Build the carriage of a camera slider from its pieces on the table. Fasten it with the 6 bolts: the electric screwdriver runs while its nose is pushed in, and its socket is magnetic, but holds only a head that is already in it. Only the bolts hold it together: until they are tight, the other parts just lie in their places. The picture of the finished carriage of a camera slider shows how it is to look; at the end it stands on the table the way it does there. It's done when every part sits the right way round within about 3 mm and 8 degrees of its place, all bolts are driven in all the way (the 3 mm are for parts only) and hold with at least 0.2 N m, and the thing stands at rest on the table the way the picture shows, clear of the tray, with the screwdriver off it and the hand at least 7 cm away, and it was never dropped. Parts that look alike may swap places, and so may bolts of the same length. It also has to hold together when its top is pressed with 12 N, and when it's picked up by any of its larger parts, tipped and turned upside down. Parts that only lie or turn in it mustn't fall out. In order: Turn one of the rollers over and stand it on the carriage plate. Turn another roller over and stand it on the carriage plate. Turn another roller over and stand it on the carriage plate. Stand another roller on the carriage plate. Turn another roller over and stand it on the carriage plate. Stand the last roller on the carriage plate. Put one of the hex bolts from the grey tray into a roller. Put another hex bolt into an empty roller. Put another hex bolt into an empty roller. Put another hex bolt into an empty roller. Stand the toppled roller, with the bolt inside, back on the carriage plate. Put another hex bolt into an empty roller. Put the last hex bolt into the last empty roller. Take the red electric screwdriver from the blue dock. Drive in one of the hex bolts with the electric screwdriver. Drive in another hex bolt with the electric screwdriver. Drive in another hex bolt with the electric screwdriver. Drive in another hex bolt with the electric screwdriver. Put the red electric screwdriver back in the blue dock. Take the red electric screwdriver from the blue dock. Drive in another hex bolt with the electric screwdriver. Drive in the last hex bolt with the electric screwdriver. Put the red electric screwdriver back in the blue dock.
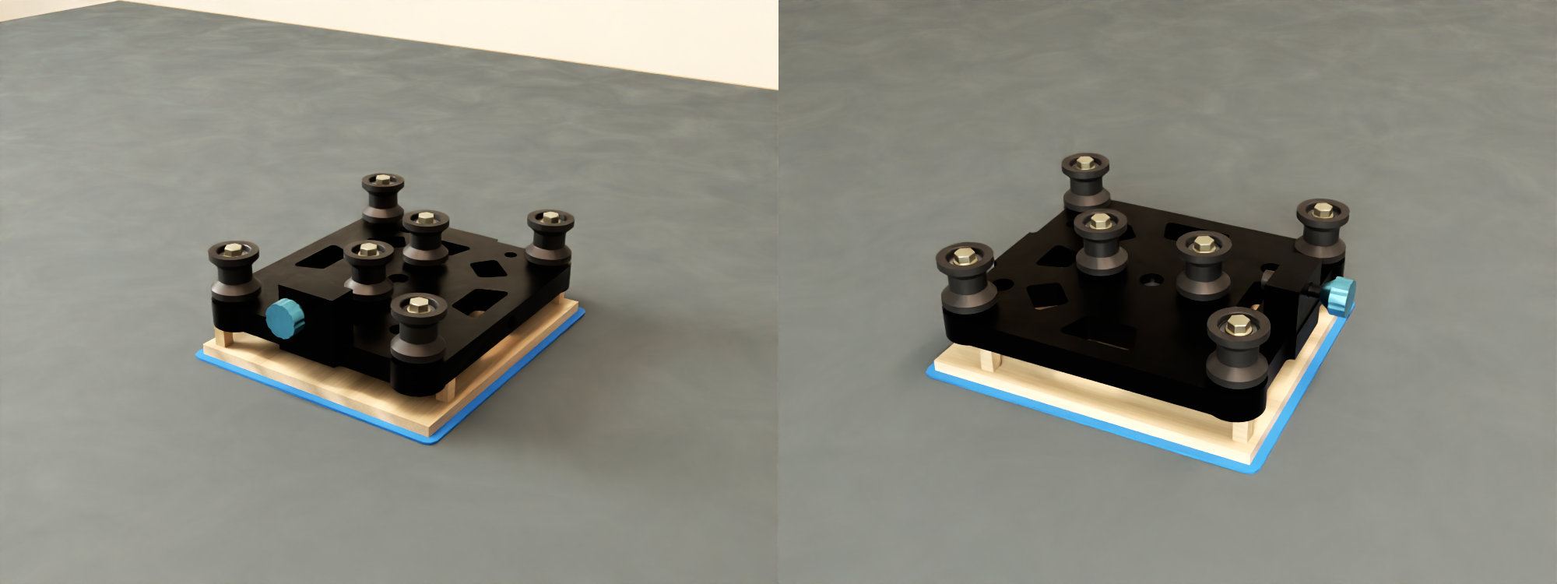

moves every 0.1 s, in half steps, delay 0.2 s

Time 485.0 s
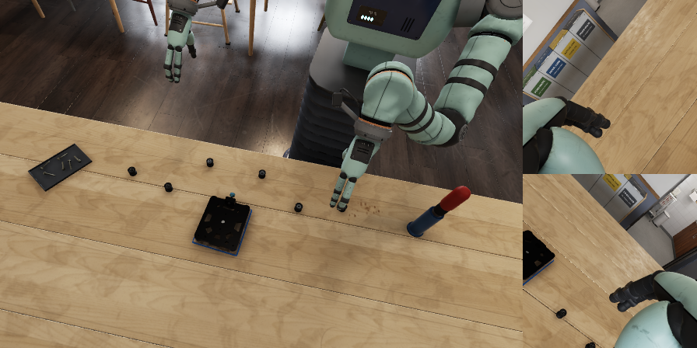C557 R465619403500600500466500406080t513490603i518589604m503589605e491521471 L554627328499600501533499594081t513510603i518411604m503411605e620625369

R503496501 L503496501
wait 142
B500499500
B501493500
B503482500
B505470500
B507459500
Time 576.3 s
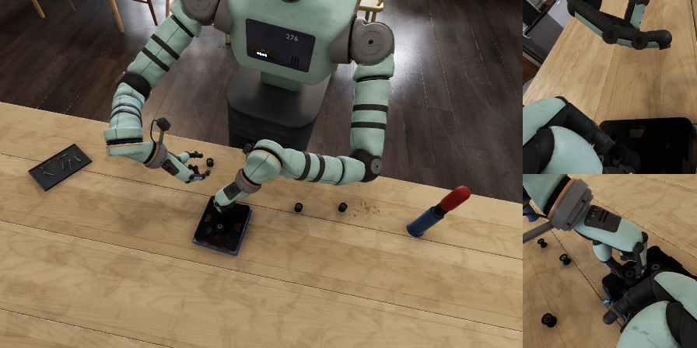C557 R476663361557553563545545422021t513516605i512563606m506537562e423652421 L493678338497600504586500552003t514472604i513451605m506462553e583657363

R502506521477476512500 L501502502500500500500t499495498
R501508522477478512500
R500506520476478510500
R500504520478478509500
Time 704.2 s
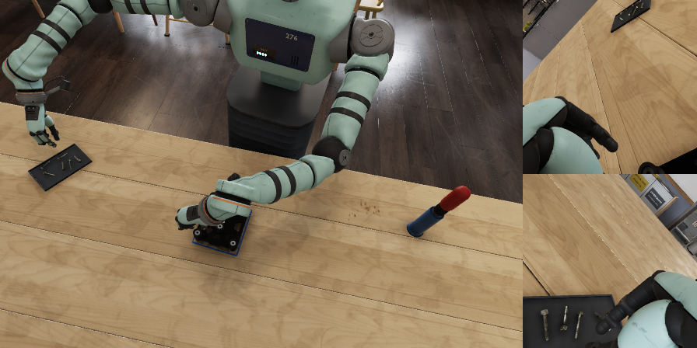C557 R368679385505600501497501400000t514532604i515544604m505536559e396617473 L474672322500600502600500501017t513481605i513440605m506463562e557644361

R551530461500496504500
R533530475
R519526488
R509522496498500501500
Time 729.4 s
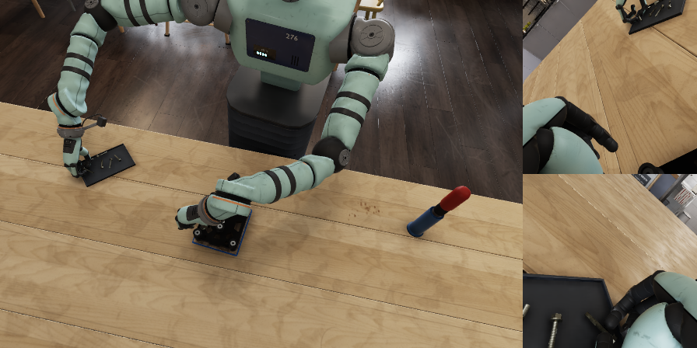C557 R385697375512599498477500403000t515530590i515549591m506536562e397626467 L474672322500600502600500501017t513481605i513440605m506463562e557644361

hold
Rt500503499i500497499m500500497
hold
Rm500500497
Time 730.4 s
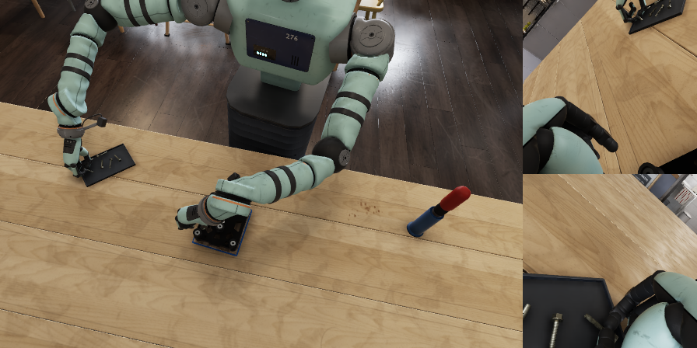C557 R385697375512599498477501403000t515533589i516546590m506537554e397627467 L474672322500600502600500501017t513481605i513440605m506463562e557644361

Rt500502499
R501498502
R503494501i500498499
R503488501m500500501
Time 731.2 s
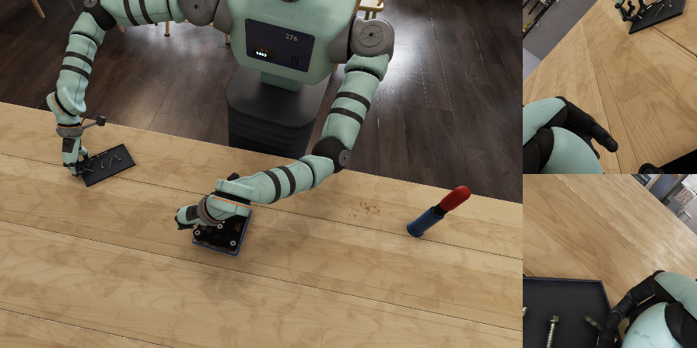C557 R385696375512599498477501403000t515533589i516546590m506537553e397625467 L474672322500600502600500501017t513481605i513440605m506463562e557644361

R503482501
R503488501
hold
Rt500502499
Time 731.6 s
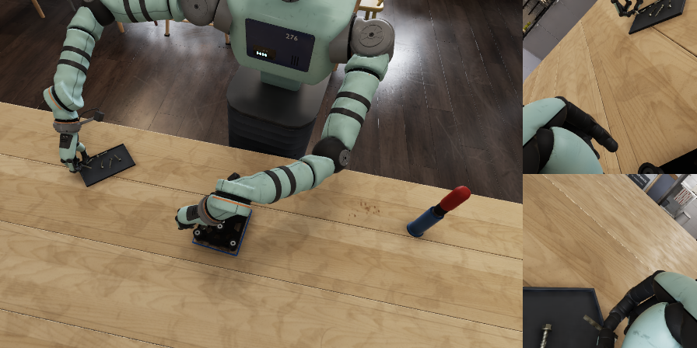C557 R385691375512599498477501403000t515533590i516546591m506537554e397622468 L474672322500600502600500501017t513481605i513440605m506463562e557644361

hold
Rm500500501
hold
hold
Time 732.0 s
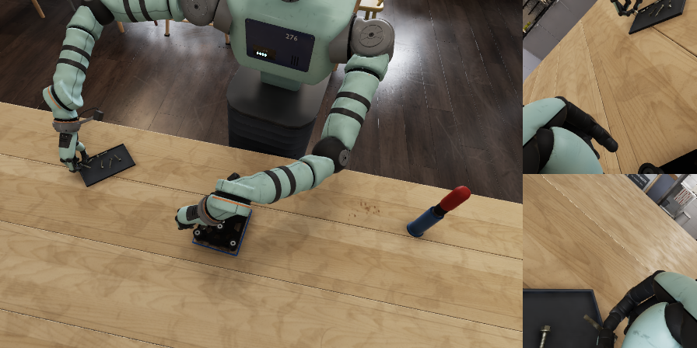C557 R385690375512599498477501403000t515533590i516546591m506537554e396622468 L474672322500600502600500501017t513481605i513440605m506463562e557644361

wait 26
R503494501 L506496499499500503500
R504488500 L512496497495500504500
R510482498501494502500 L524496494491496508500
R517478495502488504500 L535496490487494514500
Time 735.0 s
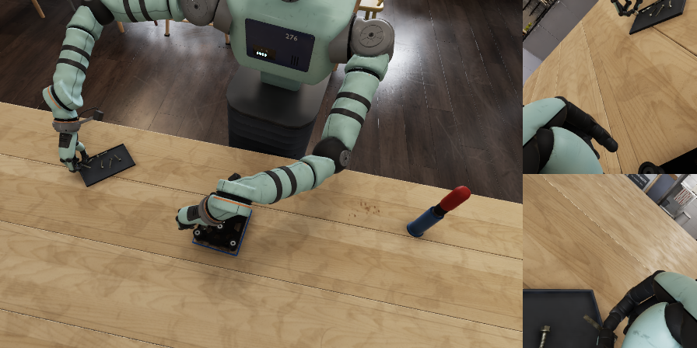C557 R385690375512599498477501403000t515533590i516546591m506537555e396622468 L474672322499600502600501501017t513481605i513440605m506463562e557645361

R528478488500480504500 L548498484480492519500
R536482482501472506500 L554498479476490521500
R542486480499466509500 L559500479475490522500
R543488479499464509500 L559500479475488524500
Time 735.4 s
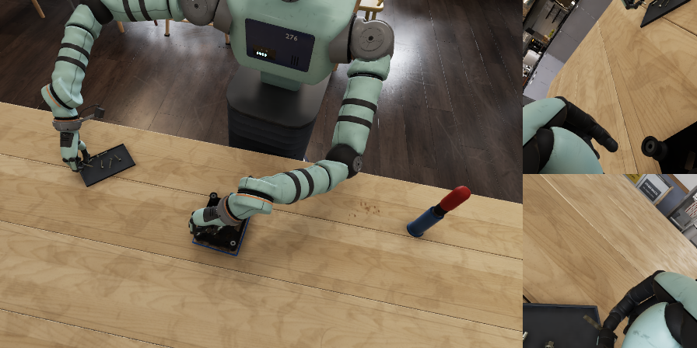C557 R388687373510599499486501401000t515533590i516546591m506537555e396621467 L481672319490599491599511505017t513481605i513440605m506463562e568652362

R543488479499464509500 L558500477475486524500
R545490479499464509500 L560498477473484523500
R546490480498464510500 L558498477473484523500
R546490480497464508500 L556500478474482520500
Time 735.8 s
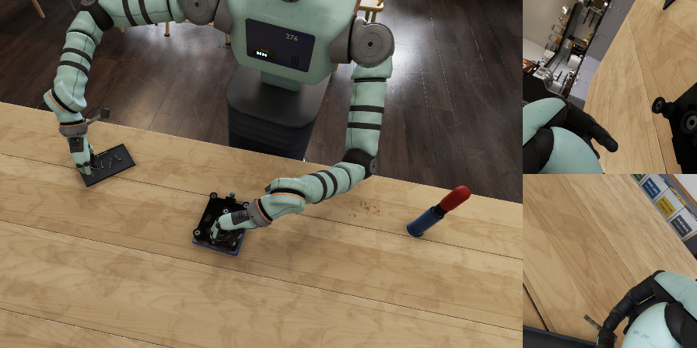C557 R397685368503600501512501401000t515534590i516546591m506537555e397624463 L493672313475592471595529510017t513481605i513440605m506463562e582662368

R545488479497462508500 L550500479477484518500
R545490479495462509500 L539500483482488514500
R545490479495464509500 L527498491489492509500
R545490479494464507500 L515498496493494505500
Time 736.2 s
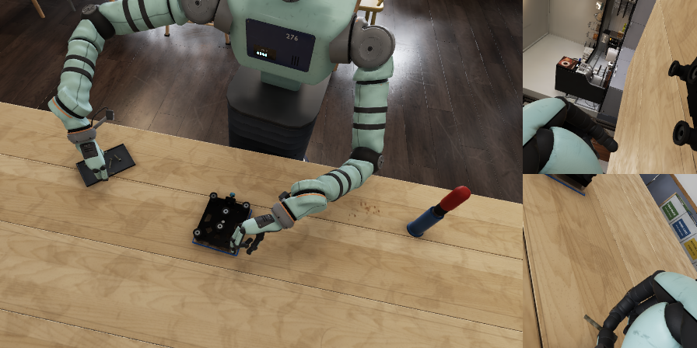C557 R407683363496600499539501408000t515534590i516546591m506537555e397627457 L504672308467580451588545515017t513481605i513440605m506463562e592670377

R544490481494464507500
R544488481494464507500
R546490480494464507500
R546490480492464506500
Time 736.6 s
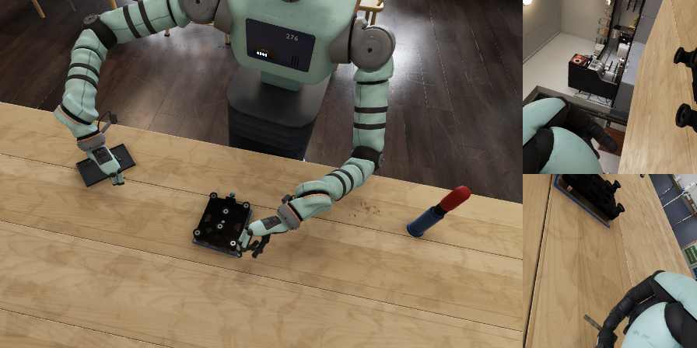C557 R417682358491599492566500425000t515534590i516546591m506537555e399631451 L508672306466576445585550516017t513481605i513440605m506463562e594672381

R545490479492464506500
R545490479492464506500
R544488481491464504500
R544490481493464503500
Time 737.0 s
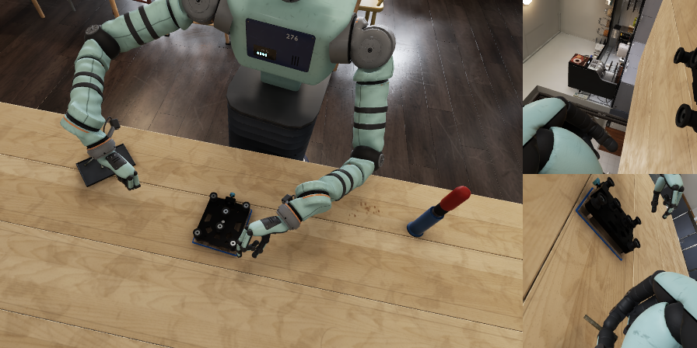C557 R426680353490598485582500443000t515534590i516546591m506537555e402634444 L508672306466576445585550516017t513481605i513440605m506463562e594673381

R546490480491464504500
R548490480490464502500
R548490480488466503500
R551490476482470503500
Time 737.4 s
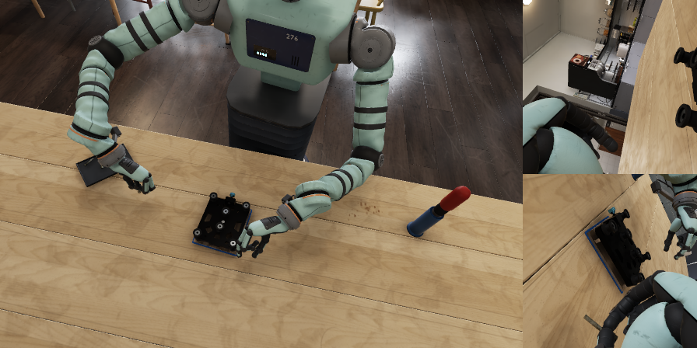C557 R436679348492597476595500468000t515534590i516546591m506537555e405637436 L508672306466576445585550516017t513481605i513440605m506463562e594673381

R557488476477474503500
R561486474473478503500
R563488473468480501500
R562488471467482499500
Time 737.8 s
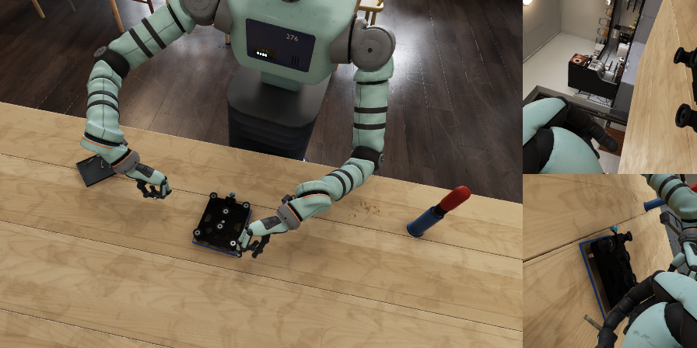C557 R449677342497592460600500493000t515534590i516546591m506537555e409640429 L508672306466576445585550516017t513481605i513440605m506463562e594673381

R556490474469484498500
R553492475472486497500
R548492480475488498500
R544492481475488498500
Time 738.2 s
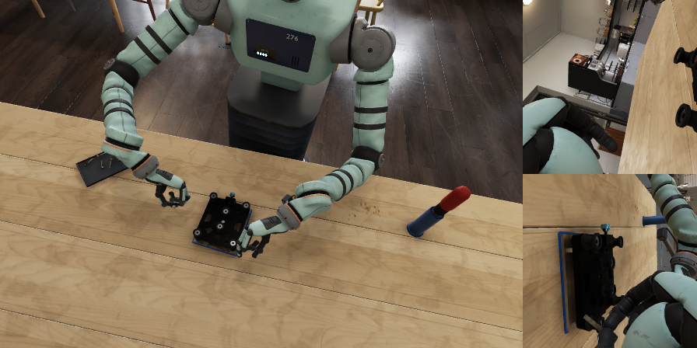C557 R462675335505580440600499507000t515534590i516546591m506537555e415646426 L508672306466576445585550516017t513481605i513440605m506463562e594673381

R540492483477488497500
R538490482479488496500
R536492482481490497500
R535494485483492496500
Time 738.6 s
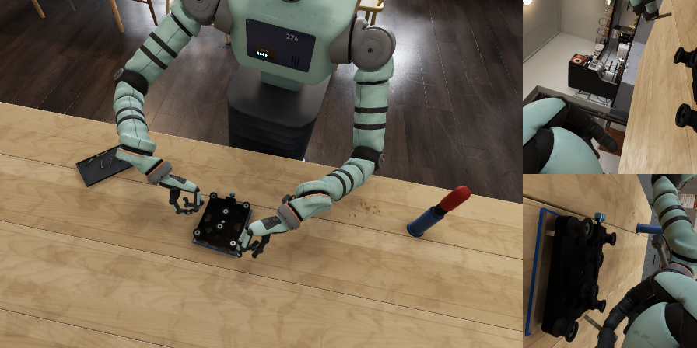C557 R472673330513568428599499516000t515534590i516546591m506537555e420652424 L508672306466576445585550516017t513481605i513440605m506463562e594673381

R533494486483490496500
R531492487483490496500
R529492487483492496500
R529492487485492496500
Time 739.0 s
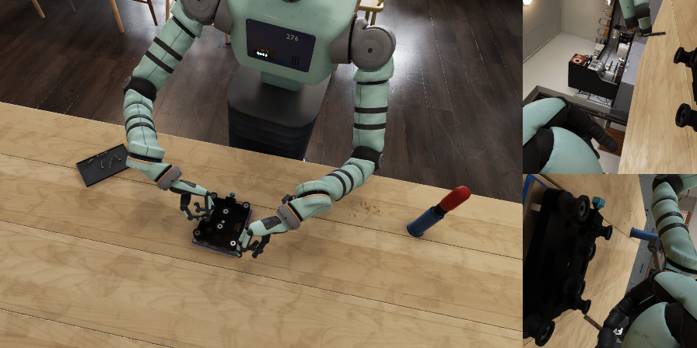C557 R479672326520558421597499524000t515534590i516546591m506537555e426656421 L508672306466576445585550516017t513481605i513440605m506463562e594673381

R529494487485492496500
R529494487485492496500
R528494488485492496500
R526494489487494495500
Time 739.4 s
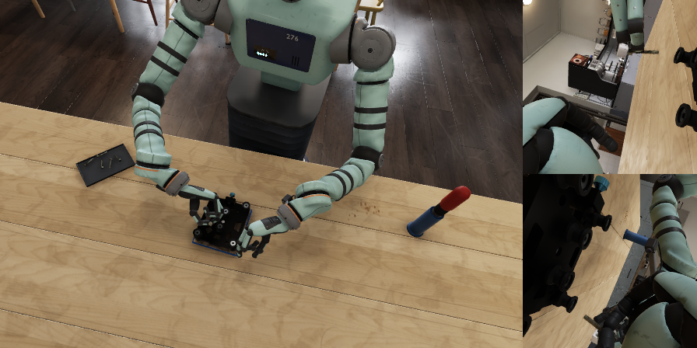C557 R485671323526549417596499530000t515534590i516546591m506537555e432659419 L508672306466576445585550516017t513481605i513440605m506463562e594673381

R524494490487494495500
R527494491487492495500
R527496491487492495500
R524498490487494495500
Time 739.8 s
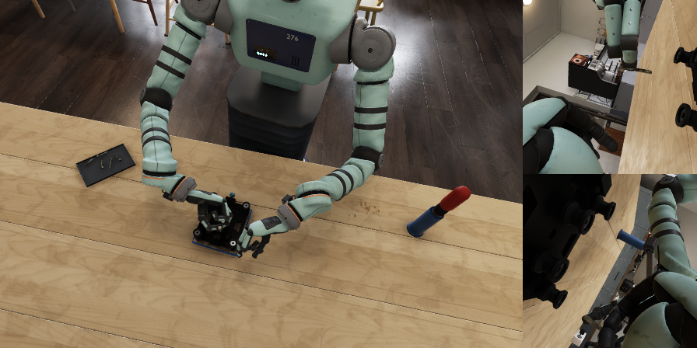C557 R492670319534538414593498536000t515534590i516546591m506537555e437661417 L508672306466576445585550516017t513481605i513440605m506463562e594673381

R524498490488494497500
R524500490490494496500
R518506492491496495500
R511508495495498498500
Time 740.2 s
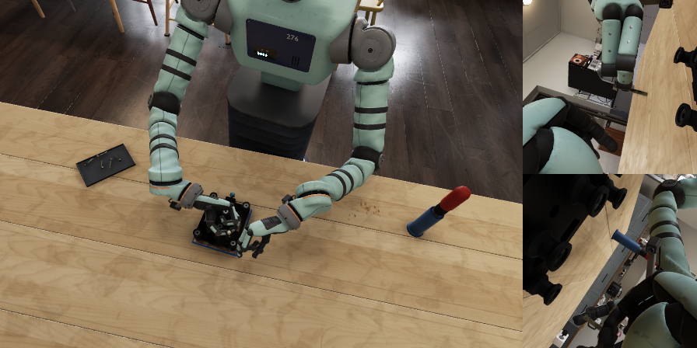C557 R497670317540529413591499541000t515534590i516546591m506537555e443663415 L508672306466576445585550516017t513481605i513440605m506463562e594673381

R504506500497498499500
R502502504
R500500504
R499498503
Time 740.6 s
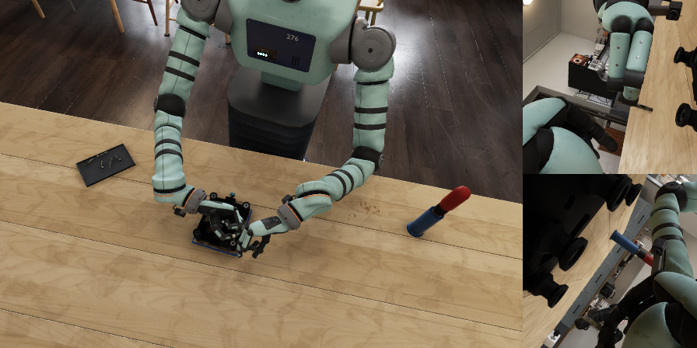C557 R500672315542525413590498543000t515534590i516546591m506537555e447664413 L508672306466576445585550516017t513481605i513440605m506463562e594673381

hold
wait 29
R501500502
R499504503
R500508504
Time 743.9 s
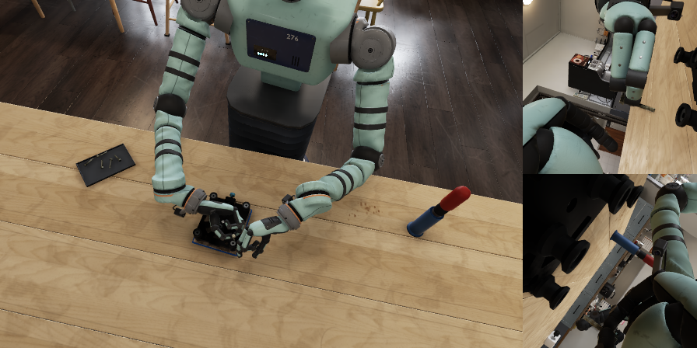C557 R500672315542525413590498543000t515534590i516546591m506537555e447664414 L508672306466576445585550516017t513481605i513440605m506463562e594673381

R498512505
R498514505
R498514505
R499510503
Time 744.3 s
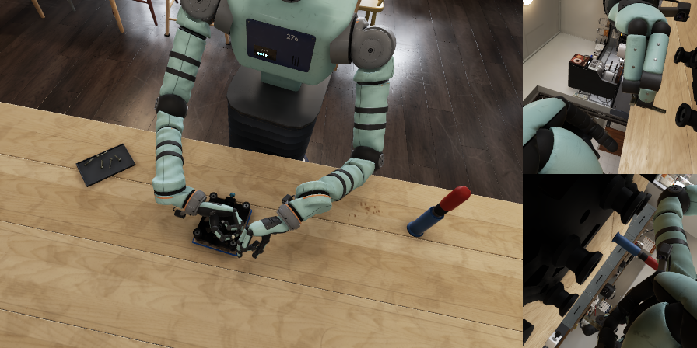C557 R499675316542525413590498543000t515534590i516546591m506537555e448665414 L508672306466576445585550516017t513481605i513440605m506463562e594673381

R501504502
hold
R499498503
hold
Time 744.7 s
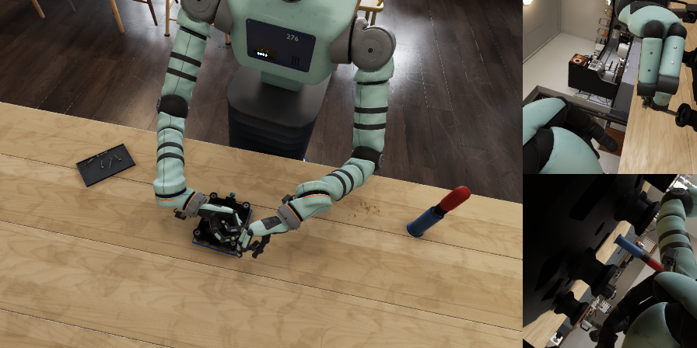C557 R499678316542525413590498543000t515534590i516546591m506537555e449665415 L508672306466576445585550516017t513481605i513440605m506463562e594673381

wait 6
Ri500497499
hold
hold
hold
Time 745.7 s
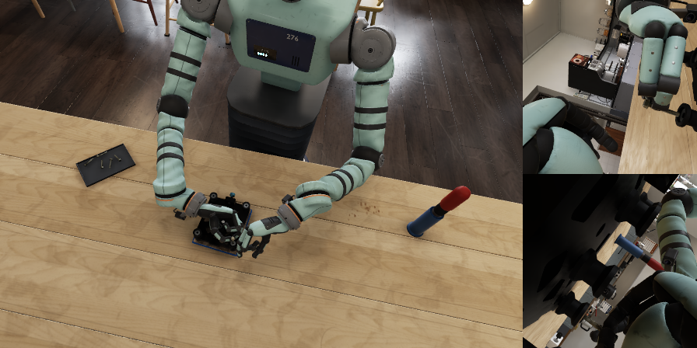C557 R499678316542525413590498543000t515534590i516545591m506537555e449665415 L508672306466576445585550516017t513481605i513440605m506463562e594673381

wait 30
Ri501497498
hold
hold
hold
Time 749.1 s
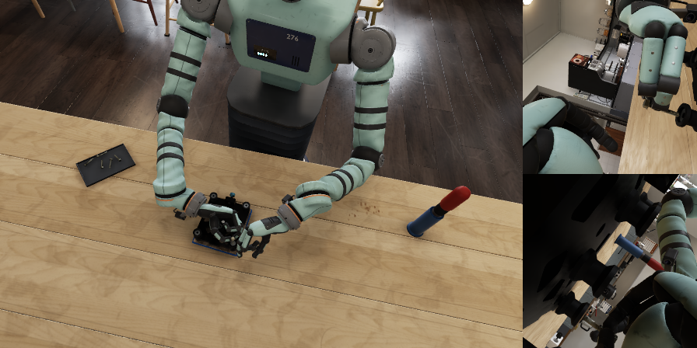C557 R499678316542525413590498543000t515534590i516545591m506537555e449665415 L508672306466576445585550516017t513481605i513440605m506463562e594673381

hold
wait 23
Rt501502500
hold
hold
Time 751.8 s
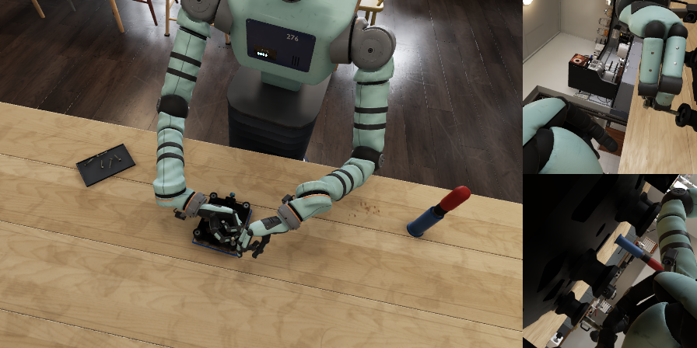C557 R499678316542525413590498543000t515534590i516545591m506537555e449665415 L508672306466576445585550516017t513481605i513440605m506463562e594673381

hold
Rt500502498i500499500
hold
hold
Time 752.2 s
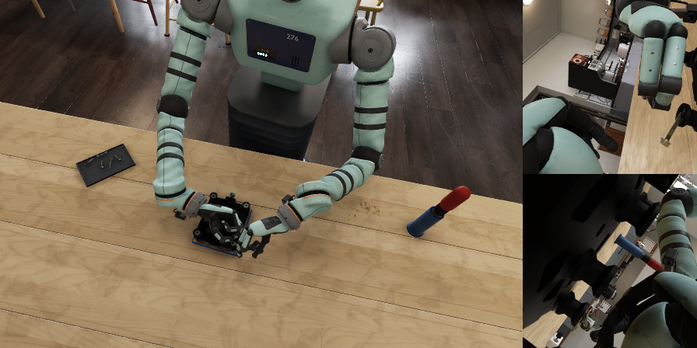C557 R499678316542525413590498543000t515534590i517544590m506537555e449665415 L508672306466576445585550516017t513481605i513440605m506463562e594673381

Rt500502499
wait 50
R501498502
R501502502
R499502503
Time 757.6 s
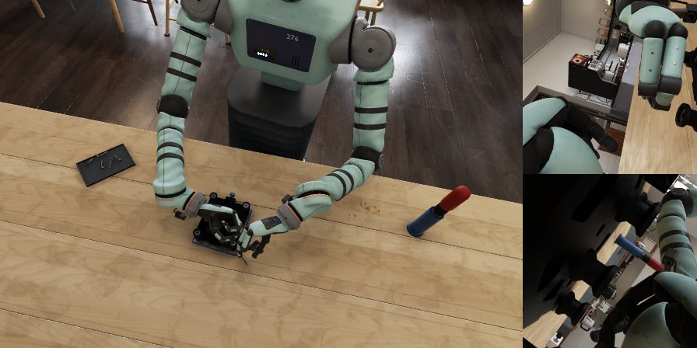C557 R499678316542525413590498543000t515535590i516544590m506537555e449665415 L508672306466576445585550516017t513481605i513440605m506463562e594673381

R500502504
hold
R501498502
hold
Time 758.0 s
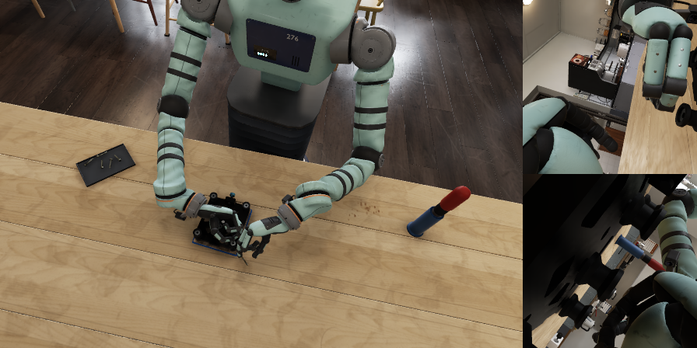C557 R499679316542525413590498543000t515535590i516544590m506537555e449666415 L508672306466576445585550516017t513481605i513440605m506463562e594673381

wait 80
Rt500504498i500497499
R499494503t501511494i501490495m500500501 L501498502502500499500
R499490503t502514491i502488492 L501498502503498497500
R501482502t501509494i501493495m500499502 L501500502508496492500
R500472504t500499499i499502499m500499504 L498502501512494488500
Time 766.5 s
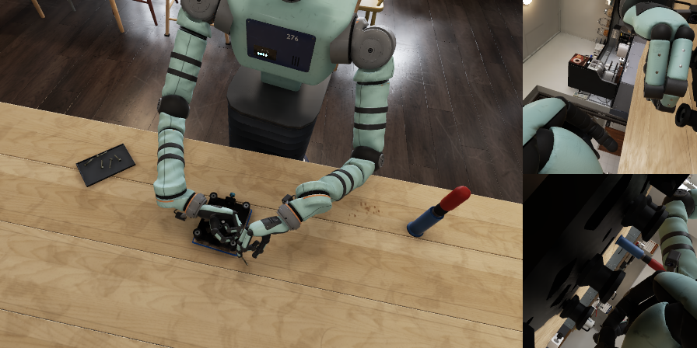C557 R499679316542525413590498543000t515535590i516543590m506537556e449666415 L508672306466576445585550516017t513481605i513440605m506463562e594672381

R493466509t500491501i498509501m499500505 L498504501517490484500
R485464515t500490502i498509502m499500505 L498506501521486482500
R471464528t500493501m500500502 L500504500523486483500
R456468540m500500501 L500506500525486483500
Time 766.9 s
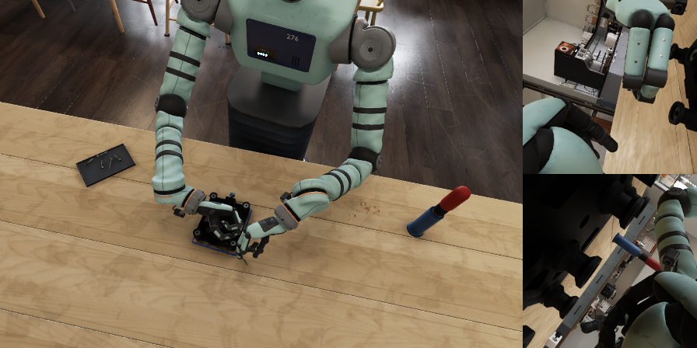C557 R499674317542525413590498543000t515533589i516546590m505536560e447665415 L508674306475584451588541524017t513481605i513440605m506463562e591672379

R450476545 L500506500528484484500
R453482542 L500506500528482484500
R469488529 L499506498527482486500
R485494515 L499506498528484488500
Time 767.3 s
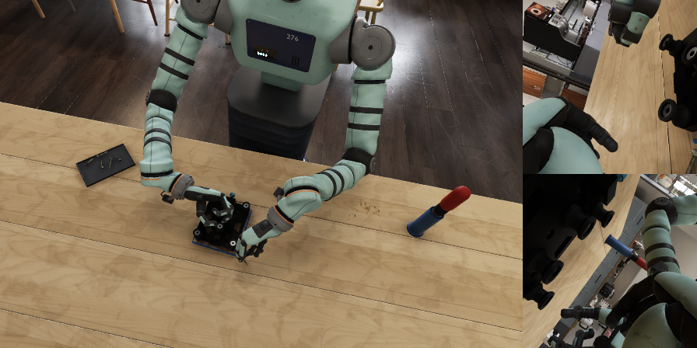C557 R490668324542525413590498543005t515526590i515552592m505537562e439666422 L508676306491594466588523541017t513481605i513440605m506463562e584669374

R494496507 L502504499524484490500
R500496504 L502502499518486492500
L502500499511492495500
L501498502506496498500
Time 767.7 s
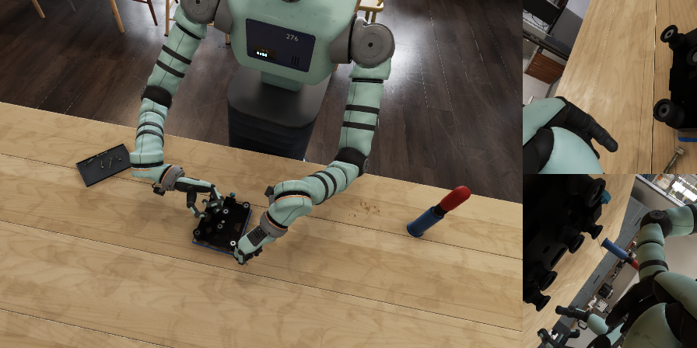C557 R485667328542525413590498543005t515526590i515552592m505537562e435666425 L509679306502599484585507553017t513481605i513440605m506463562e577665371

hold
hold
hold
hold
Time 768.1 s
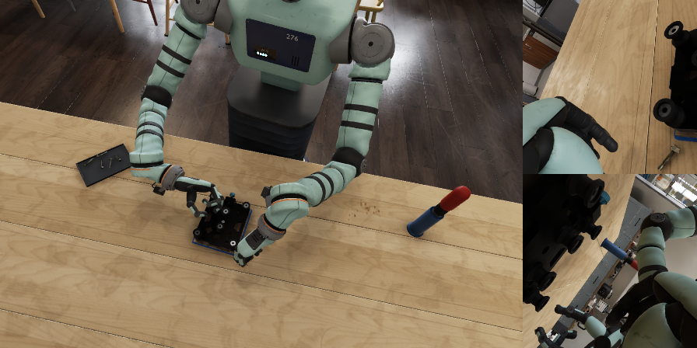C557 R485666328542525413590498543005t515526590i515552592m505537562e435666426 L509679305506599491581500558017t513481605i513440605m506463562e575663369

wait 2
Lt500505501i500494501
Lt500513501i499483501
Lt500522500i500478500
Lt500523498i500481498
Li501489498
Lt500509498i500493498
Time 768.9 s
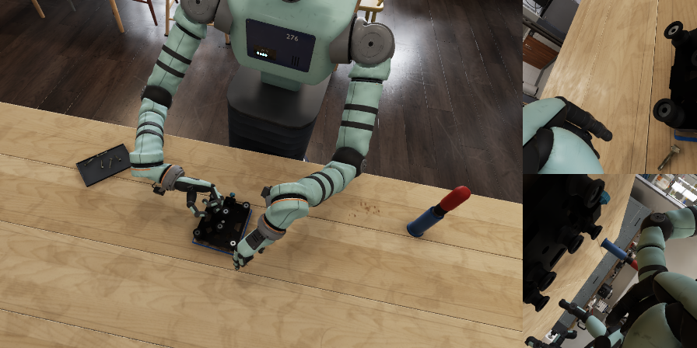C557 R485666328542525413590498543005t515526590i515552592m505537562e435666425 L509679305506599491581500558037t513493606i512424607m506463562e575663369

Li500496499
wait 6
Lt500499501i500502501
Lt500493501i500507501
Lt500490499i500511496
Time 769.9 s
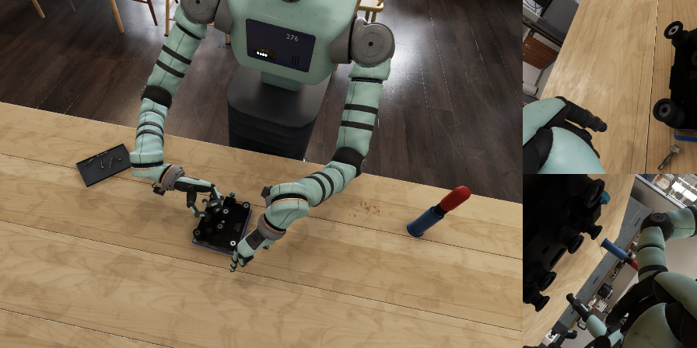C557 R485666328542525413590498543005t515526590i515552592m505537562e435666425 L509679305506599491581500558060t512510603i513411604m506463562e575663369

L501498502503500501500t500488494i500512492
Li500512487
L501496502500500500500i501510490
Lt497502492i501510495
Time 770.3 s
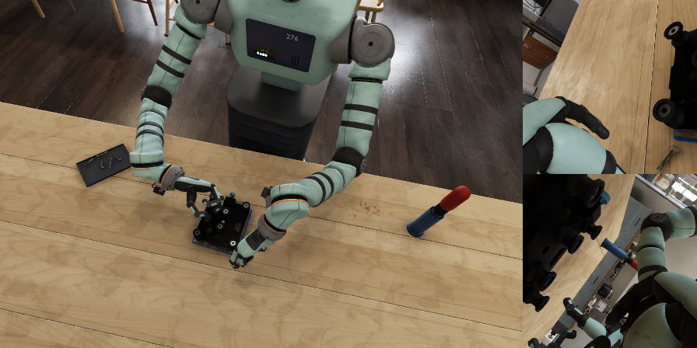C557 R485666328542525413590498543005t515526590i515552592m505537562e435666426 L509680305506600493581500558039t513497602i513426599m506463562e575663369

Li501509499
Lt499500488i501512500
Lt500493492i501506500
Lt501490495i501505500
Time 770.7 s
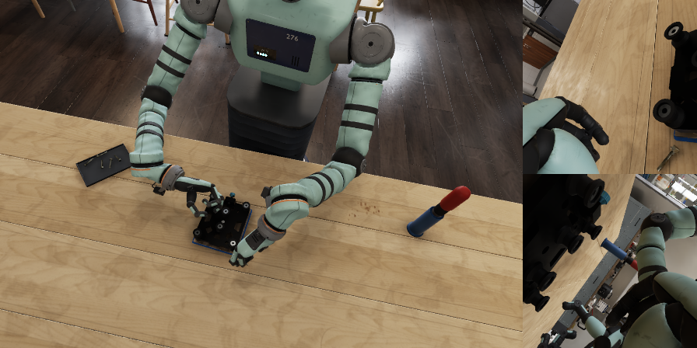C557 R485666328542525413590498543005t515526590i515552592m505537562e435666426 L509679305506600492581500558029t513493597i514439592m506463562e575663369

Lt501490498i500503500
Lt501490499i500503500
Lt501490500
Lt500497499i501505498
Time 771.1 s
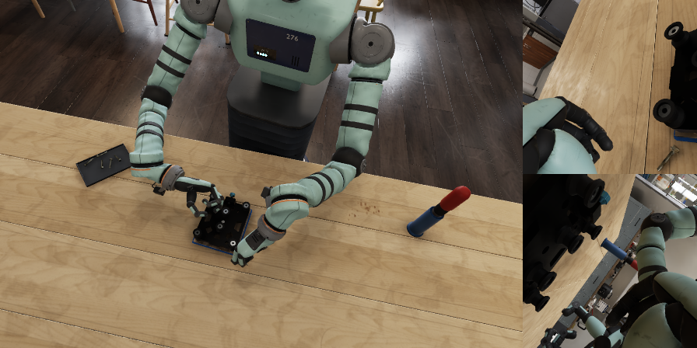C557 R485666328542525413590498543005t515526590i515552592m505537562e435666425 L509680305506600492581500558015t514483591i515446592m506463562e575663369

Lt500493496i502512494m500500498
Lt502485492i504517489m500500497
Lt502482491i503515490
Lt500503503i498489506m500500502
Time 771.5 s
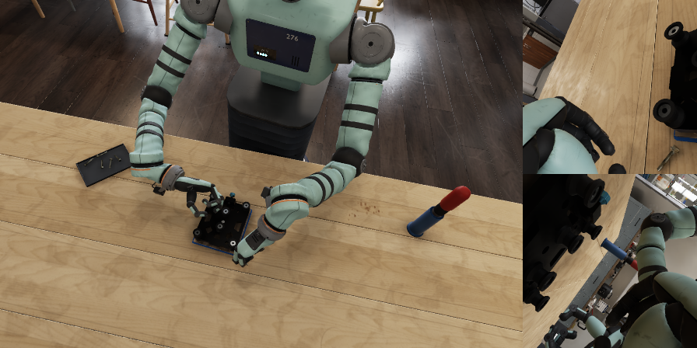C557 R485666328542525413590498543005t515526590i515552592m505537562e435666426 L509679305506600492581500558005t514475589i516452589m506463562e575663369

Lm500500502
hold
Lm500500501
hold
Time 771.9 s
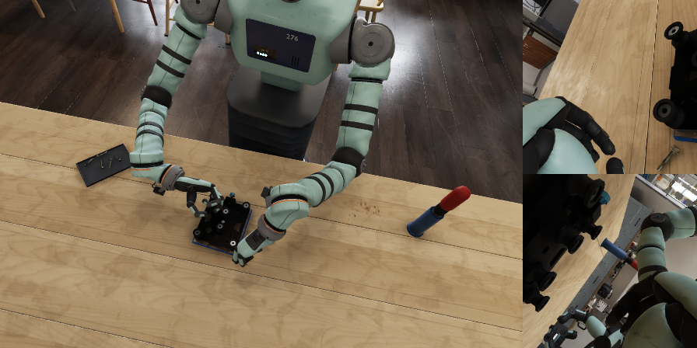C557 R485666328542525413590498543005t515526590i515552592m505537562e435666426 L509679305506600492581500558002t515472589i515450591m506463562e575663369

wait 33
L501498502
L499500503
L498506505
L495518509
L492530512
